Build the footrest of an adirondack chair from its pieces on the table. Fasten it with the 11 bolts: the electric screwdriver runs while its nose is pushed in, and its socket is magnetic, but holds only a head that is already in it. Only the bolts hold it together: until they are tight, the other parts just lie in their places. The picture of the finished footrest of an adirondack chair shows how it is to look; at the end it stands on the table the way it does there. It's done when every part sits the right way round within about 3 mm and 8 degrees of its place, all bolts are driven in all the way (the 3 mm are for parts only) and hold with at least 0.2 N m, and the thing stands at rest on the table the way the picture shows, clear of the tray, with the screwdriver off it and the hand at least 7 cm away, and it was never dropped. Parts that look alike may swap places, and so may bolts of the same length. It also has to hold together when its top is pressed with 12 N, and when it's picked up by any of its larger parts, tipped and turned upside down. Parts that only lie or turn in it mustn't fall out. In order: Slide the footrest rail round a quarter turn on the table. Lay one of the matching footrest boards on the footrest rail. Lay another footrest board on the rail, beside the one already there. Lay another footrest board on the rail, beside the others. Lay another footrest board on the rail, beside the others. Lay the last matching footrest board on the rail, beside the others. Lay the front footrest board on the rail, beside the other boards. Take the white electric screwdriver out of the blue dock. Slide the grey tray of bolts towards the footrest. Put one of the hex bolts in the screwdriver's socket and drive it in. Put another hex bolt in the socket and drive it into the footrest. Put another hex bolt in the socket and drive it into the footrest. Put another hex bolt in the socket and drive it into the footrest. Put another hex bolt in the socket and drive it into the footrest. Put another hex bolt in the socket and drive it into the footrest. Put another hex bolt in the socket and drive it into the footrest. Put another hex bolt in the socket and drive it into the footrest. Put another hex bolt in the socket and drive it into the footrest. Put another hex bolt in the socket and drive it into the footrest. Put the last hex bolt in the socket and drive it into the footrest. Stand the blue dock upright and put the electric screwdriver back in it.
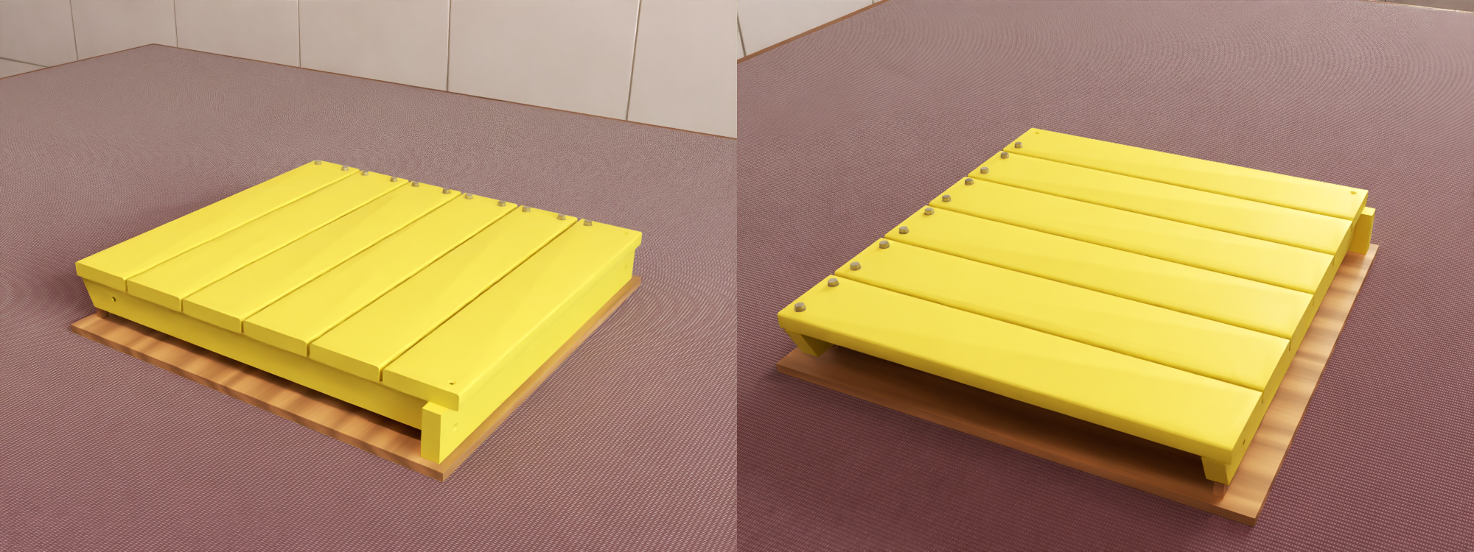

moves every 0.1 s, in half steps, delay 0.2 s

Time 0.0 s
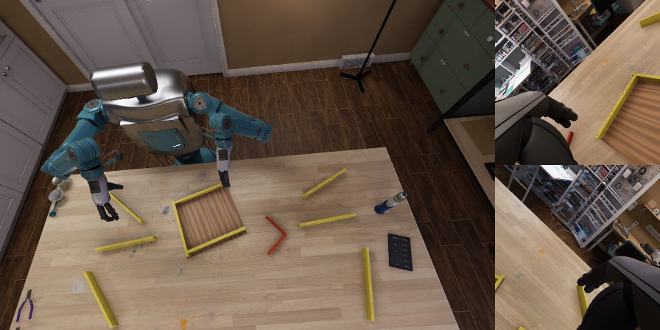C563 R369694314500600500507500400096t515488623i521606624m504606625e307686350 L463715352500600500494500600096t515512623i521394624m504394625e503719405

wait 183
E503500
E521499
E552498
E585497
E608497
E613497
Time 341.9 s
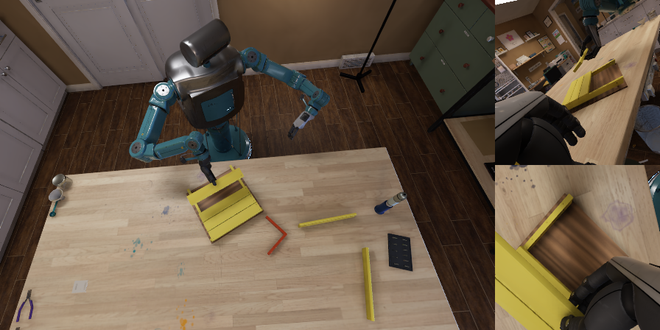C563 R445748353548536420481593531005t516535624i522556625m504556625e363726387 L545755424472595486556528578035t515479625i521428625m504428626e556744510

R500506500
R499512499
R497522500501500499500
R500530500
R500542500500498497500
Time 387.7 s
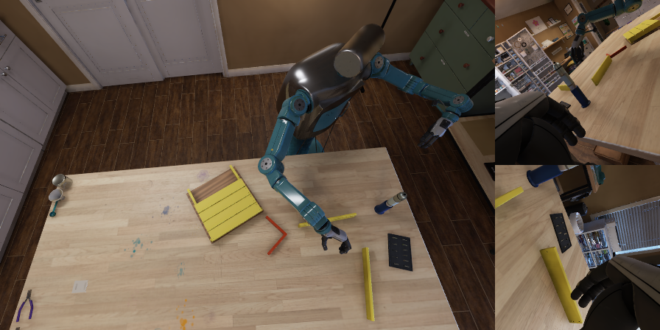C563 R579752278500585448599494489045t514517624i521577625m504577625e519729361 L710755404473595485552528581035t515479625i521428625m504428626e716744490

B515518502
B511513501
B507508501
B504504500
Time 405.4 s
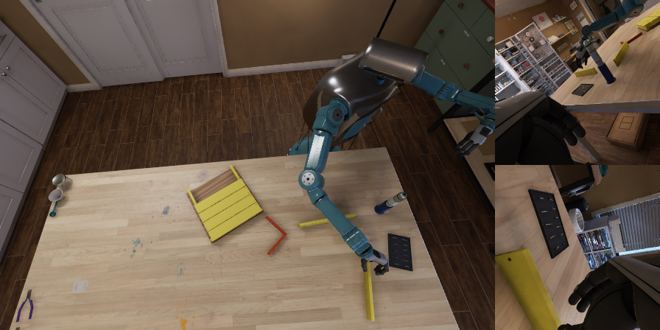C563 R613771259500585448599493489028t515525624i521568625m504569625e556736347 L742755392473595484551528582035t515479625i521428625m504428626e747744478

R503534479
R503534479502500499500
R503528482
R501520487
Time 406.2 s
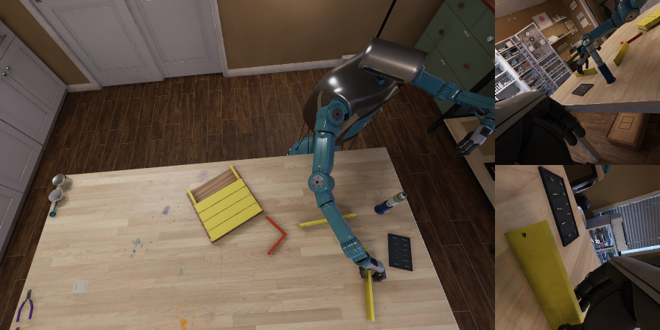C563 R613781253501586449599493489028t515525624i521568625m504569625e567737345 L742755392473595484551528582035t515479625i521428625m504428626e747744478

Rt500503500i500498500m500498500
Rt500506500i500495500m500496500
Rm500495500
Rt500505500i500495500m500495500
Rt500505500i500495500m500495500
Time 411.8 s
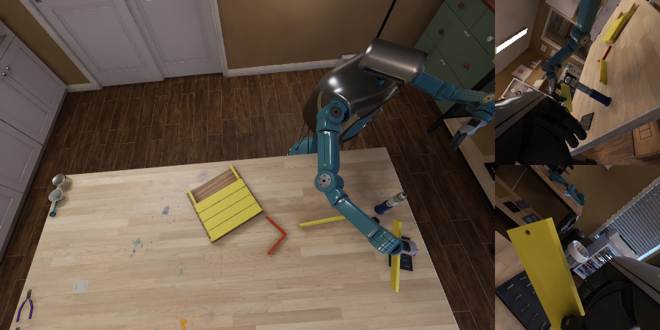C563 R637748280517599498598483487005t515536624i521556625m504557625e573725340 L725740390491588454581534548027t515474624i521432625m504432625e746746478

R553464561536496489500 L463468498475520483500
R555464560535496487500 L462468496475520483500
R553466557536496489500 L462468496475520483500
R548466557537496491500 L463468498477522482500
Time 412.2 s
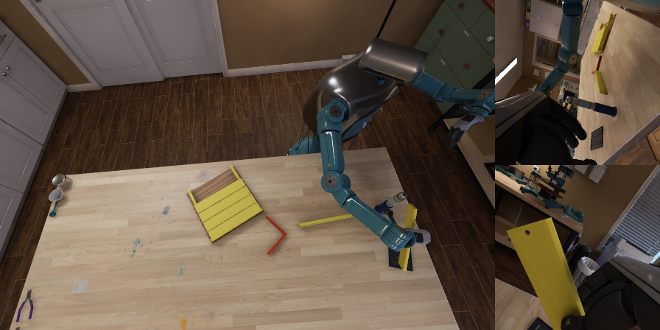C563 R648740293524594523597479485005t515536624i521556625m504557625e579724340 L717733388494579439591529529027t515474624i521432625m504432625e746746475

R545466559537498491500 L463468498477522482500
R543466560537496491500e514508503 L463470498475520483500
R541468561537496491500 L463472498475520483500
R539468561535496492500 L463470495475520483500
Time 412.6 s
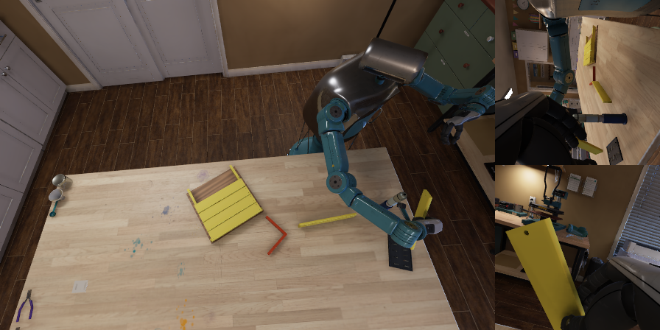C563 R659732308529581551596477481005t515536624i521556625m504557625e584725340 L708725387493567426598519508027t515474624i521432625m504432625e745746470

R537470562535496492500 L463470495475522483500
R537472562536496494500 L463470498477522482500
R537474562538496493500 L463470498477520482500
R537474562538494493500 L463470498474520481500
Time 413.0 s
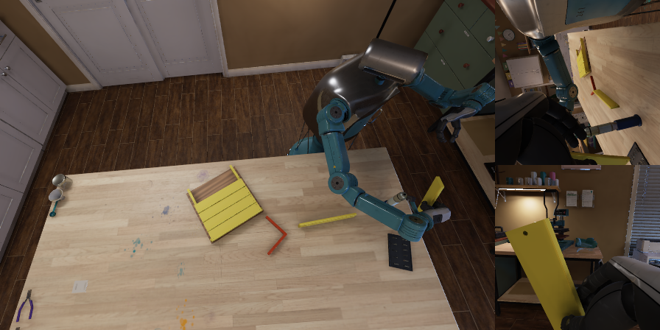C563 R666726320531566568595477478005t515536624i521556625m504557625e587729341 L701719386490555417599507492027t515474624i521432625m504432625e745745464

R537474562537494491500 L462474493475520483500
R536474565535496492500 L465478486479518485500
R535476566536496494500 L469486477483514487500
R531476563536496494500 L472494468486510490500
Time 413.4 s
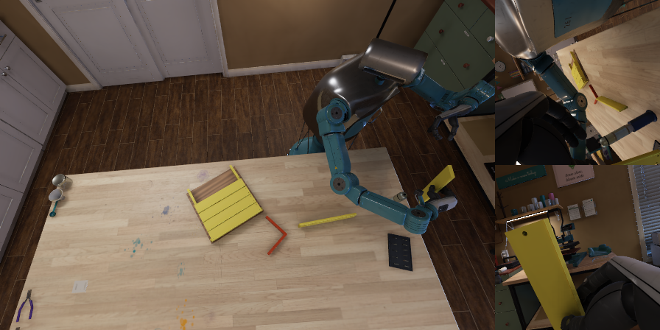C563 R674719334532544584595478476005t515536624i521556625m504557625e591736344 L693713384484542411597492479027t515474624i521432625m504432625e743744458

R529478557532496494500 L479502463491508494500
R524480546527496495500 L485506462
R520484535521498496500 L491508468
R513490525512498497500 L497508476
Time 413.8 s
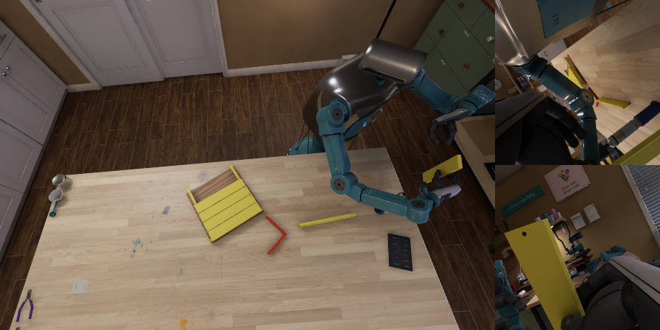C563 R680714346530522593595481474005t515536624i521556625m504557624e594743348 L688713377480537409595485474027t515474624i521432625m504432625e741743450

R509494514508500497500 L499506487
R503498505
hold
hold
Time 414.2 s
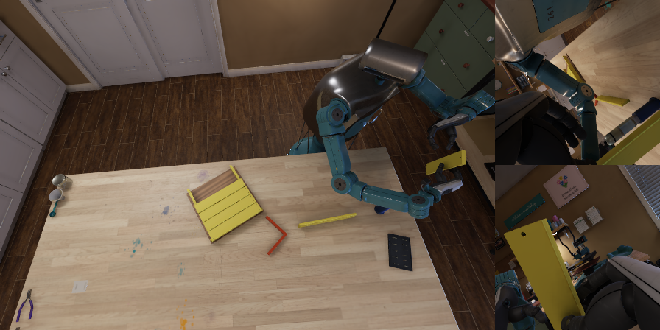C563 R682712350530515594594481473005t515536624i521556625m504557624e595746349 L688714373480537409595485474027t515474624i521432625m504432625e740744449

hold
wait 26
Rm501494498
hold
hold
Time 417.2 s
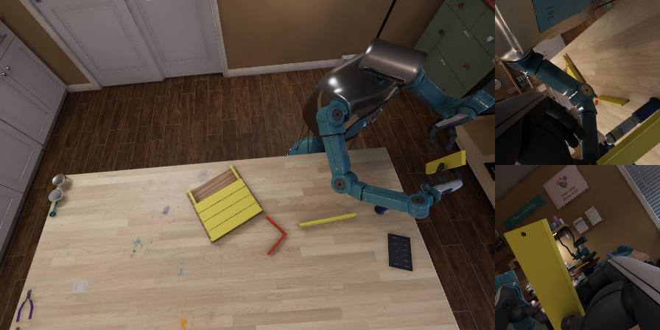C563 R682712350530515594594481473005t515536624i521556625m504557625e595746349 L688714373481537409595485474027t515474624i521432625m504432625e740744449

Ri499488495m500495497
hold
hold
hold
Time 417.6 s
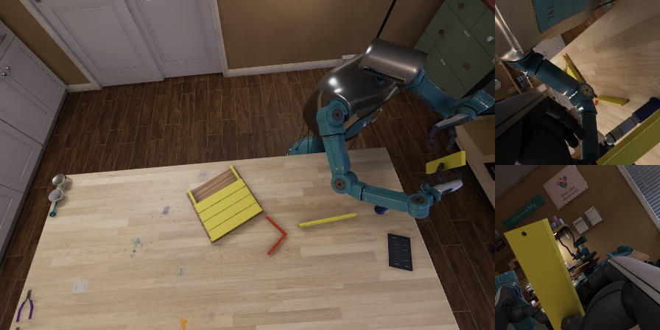C563 R682712350530515594594481473005t515536624i521556625m504557624e595746349 L688714373481537409595485474027t515474624i521432625m504432625e740744449

Rm501495498
hold
hold
hold
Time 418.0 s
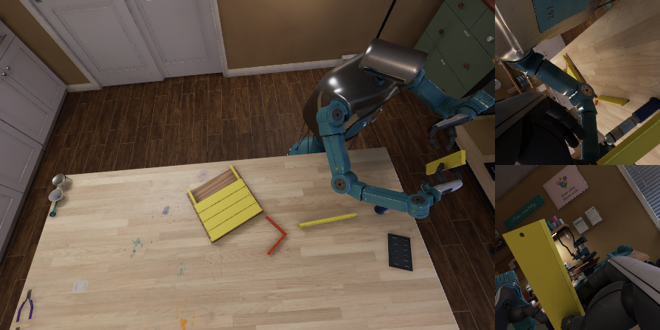C563 R682712350530515594594481473005t515536624i521556625m505557624e595746349 L688714373481537409595485474027t515474624i521432625m504432625e740744449

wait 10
Rt503518493
hold
hold
hold
hold
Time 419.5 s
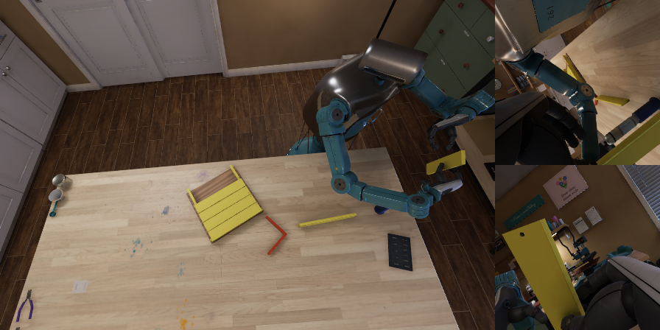C563 R682712350530515594594481473005t515536624i521556625m505557624e595746349 L688714373481537409595485474027t515474624i521432625m504432625e740744449

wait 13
L500504496497500499500
L498508489
L496512479496502498500
L493516471494502499500
L492520465494502499500
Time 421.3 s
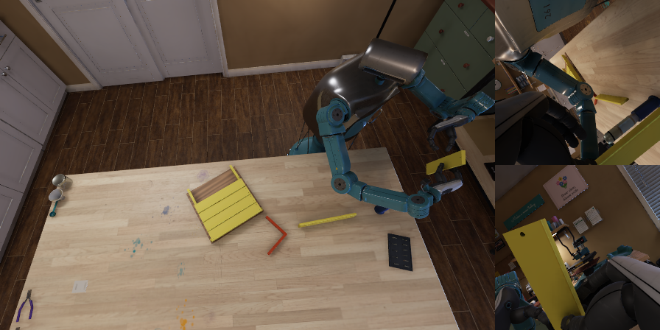C563 R682712350530515594594481473005t515536624i521556625m505557624e595746349 L688715371480535408595484474027t515474624i521432625m504432625e739745448

L493520462
L492516465497500499500
L493512471
L496508479
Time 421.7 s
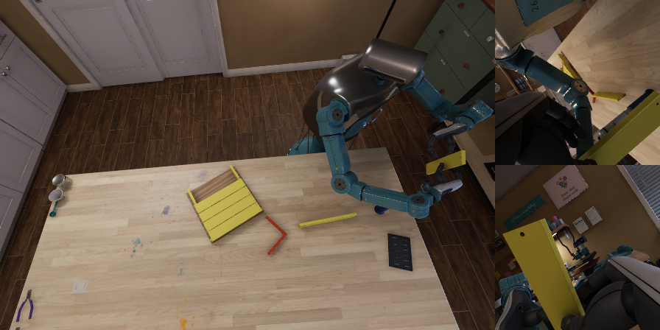C563 R682712350530515594594481473005t515536624i521556625m505557624e595746349 L686719362480532408595483473027t515474624i521432625m504432625e736746445

L499504487
Rt504518493 L498502494
hold
hold
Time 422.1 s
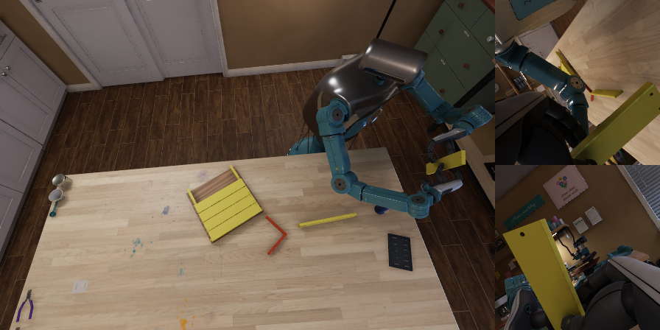C563 R682712350530515594594481473005t515536624i521556625m505557624e595746349 L685720360480532408595483473027t515474624i521432625m504432625e734747443

Lt500497500i500502500m500503500
Lt500495500i500504500m500505500
Rt503517494m500496499 Lt500495500i500504500m500505500
Lt500495500i500504500m500505500
Lt500496500i500504500m500505500
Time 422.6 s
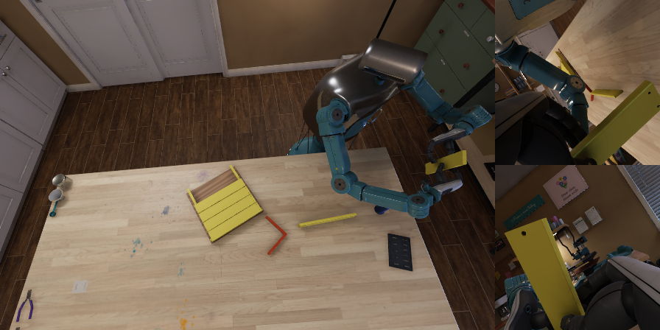C563 R682712350530515594594481473005t516537624i521556625m505557624e595746349 L685720360480532407595483473021t515471624i521435625m504436625e734747443

Rm500495498 Lt500496500i500504500m500505500
Lt500496500i500505500m500506500
Lt500496500i500505500m500506500
Lt500501500i500505500m500501500
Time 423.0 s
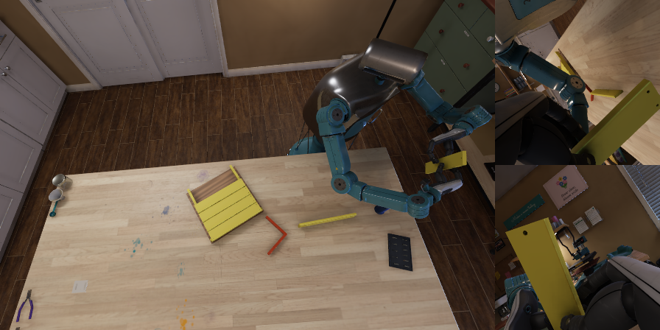C563 R682712350530515594594481473005t516536624i521556625m505557625e595746349 L685720360480532407595483473010t515466624i521440625m504442626e734747443

Li500505500m500500499
Lt501491498i500503499m500504498
Lt501483495i500506497m500507497
Lt502478492i499510495m500508497
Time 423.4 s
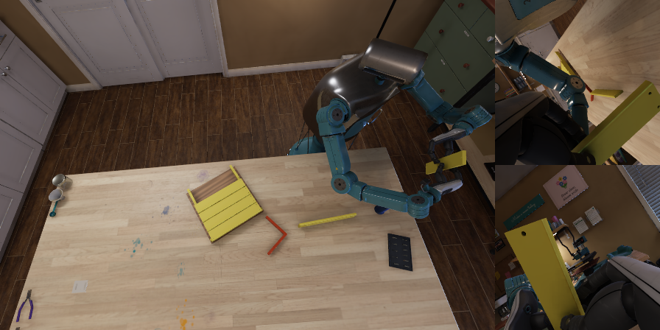C563 R682712350530515594594481473005t516536624i521556625m505557625e595746349 L685720360480532408595483473009t515468625i521444626m504444626e734747443

Lt502480493
hold
Lm501508496
hold
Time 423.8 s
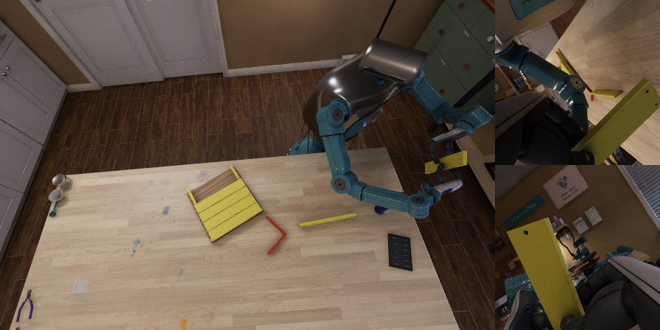C563 R682712350530515594594481473005t516536624i521556625m505557625e595746349 L685720360480532408595483473005t515464624i521444625m504444626e734747443

hold
hold
Lt501481493
hold
Rt502518493
hold
hold
Rt502518494
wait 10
Lm500509496
hold
hold
Rt501511497i499492498m500497499
Rt500502500i500499500m500499500
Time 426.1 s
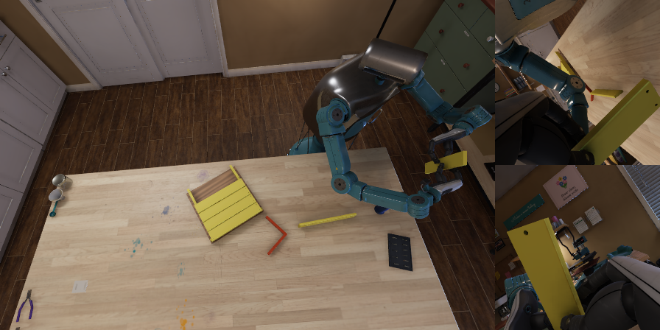C563 R682712350530515594594481473005t516536624i521556625m505557625e595746349 L685720360480532408595483473005t515464624i521444625m504444626e734747443

Rt500499500i500501500m500501500
Rt500499500m500502500
Rt500498499i500502499m500502499
Rt500498500i500502500m500503500
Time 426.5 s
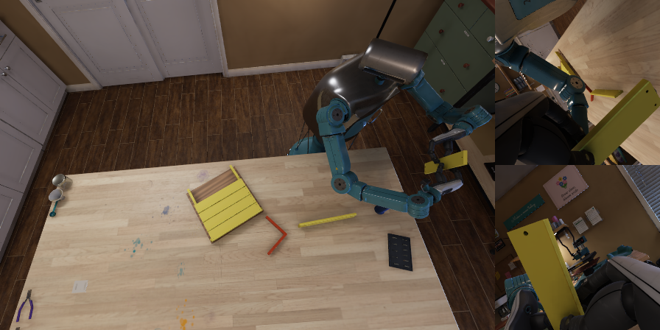C563 R682712350530515594594481473008t515535625i521558626m505558625e595746349 L685720360480532408595483473005t515464624i521444625m504445626e734747443

Rt500493500i500508500m500507500
Rt500488500i500512500m500512501 L500498500
Ri500511500
hold
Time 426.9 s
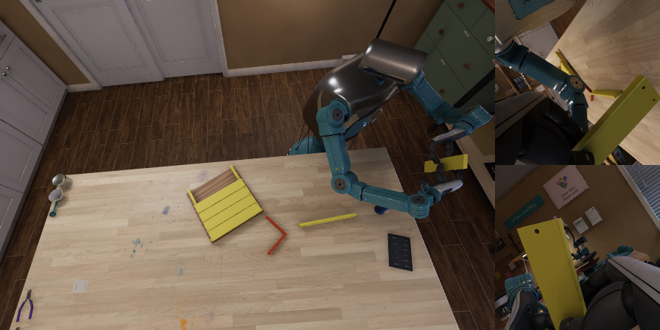C563 R682712350530515594594481473023t515528625i521566625m505566625e595746349 L685720360480532408595483473005t515464624i521444625m504445626e734747443

hold
hold
R499500498
R497498492
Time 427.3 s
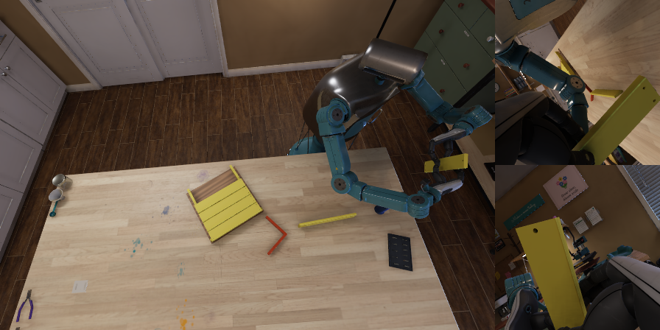C563 R682712350530515594594481473035t515522624i521572625m505572626e595746349 L685720360480532408595483473005t515464624i521444625m504445626e734747443

R494496483
R491496470
R484498460497500502500
R476498451493500504500e494464483
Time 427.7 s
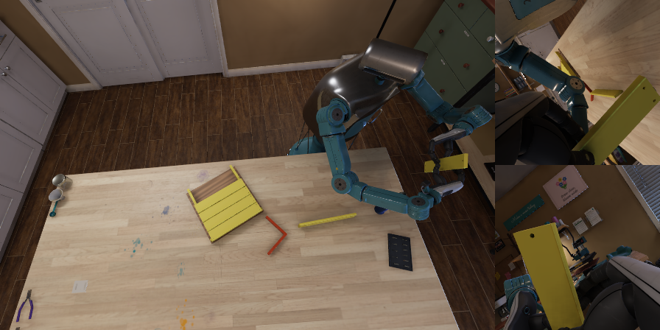C563 R681712346530515594594481473035t515522624i521572625m505572626e595744349 L685720360480532408595483473005t515464624i521444625m504445626e734747443

R466502446490500506500 L504500502
R457510447485502510500 L510504508502498496500
R450518451478502514500 L520508513505496492500
R443524455472502515500 L533512522507492489500
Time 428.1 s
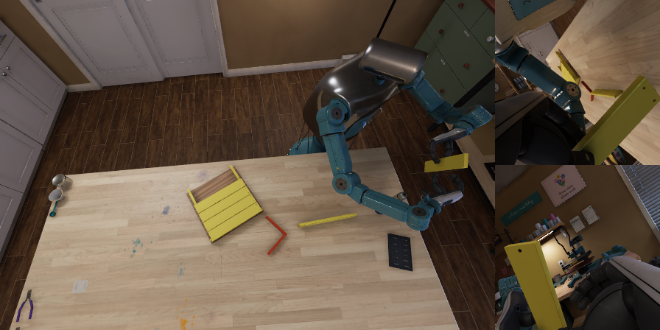C563 R674713336530523593595483473035t515522624i521572625m505572626e593737345 L686721361481533408595482474005t515464624i521444625m504445626e735746444

R439528460469502518500 L545518533508490483500
R438528461470502519500 L558524543512486478500
R438528461468502520500 L569530549514484474500t500482494
R438530461468504520500 L575532552515482471500t500482493
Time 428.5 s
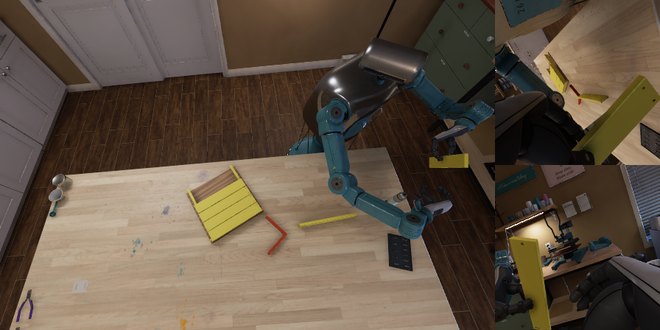C563 R662719327527545585596490475035t515522624i521572625m505572626e585731342 L696725367492541409594472479005t515464624i521444625m504444626e740744451

R438532461468504520500 L577534551517482470500
R438532461467502519500 L576534549517482470500
R439532460467502519500 L576534549517482470500
R440534462468502520500e460482500 L578534548517482470500
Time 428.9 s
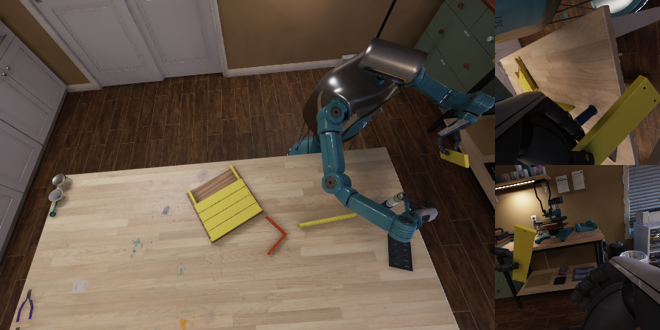C563 R648727318521567571596497474035t515522624i521572625m505572626e577727341 L712732378513550414588455487005t515465624i521444625m504444626e747740463

R440532465470502519500 L576532549517482470500
R441530466470502519500 L574530550515484471500
R446528470471502518500 L569528549514484474500m501510495
R455526474476502515500 L556524540512486478500
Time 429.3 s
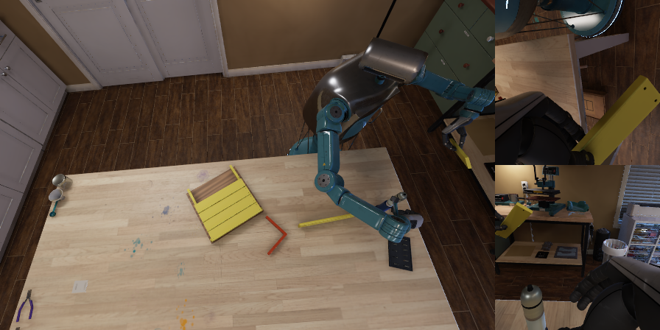C563 R635734309512584553596505472035t515522624i521572625m505572626e569724341 L729739389534554423578438491005t515465624i521444625m504444626e751735475

R464520478480502510500 L543518530510490482500
R475512483487500506500 L528512518507492489500
R485506491493500504500 L518508510505494492500
L508504505
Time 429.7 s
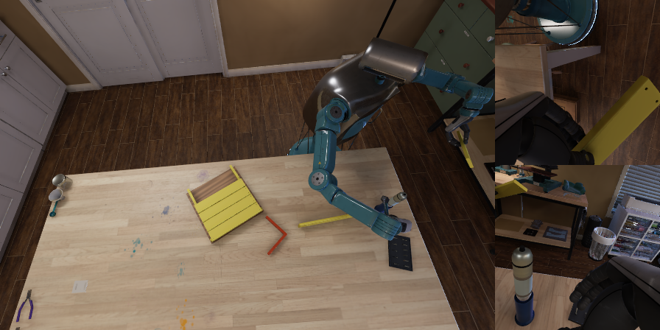C563 R627739304505591541595508470035t515522624i521572625m505572626e564724342 L740744396547554431570429493005t515465624i521444625m504444626e752733481

R499500498498500501500
R500500500
hold
hold
